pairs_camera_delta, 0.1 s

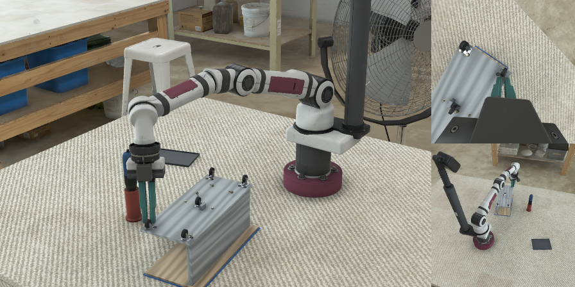R -152 168 1457, 3 97 24, -100 2 2, 6. Camera 887, -3 -91 -41

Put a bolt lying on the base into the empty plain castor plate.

position x=+0 y=+2 z=+1 grip=-1
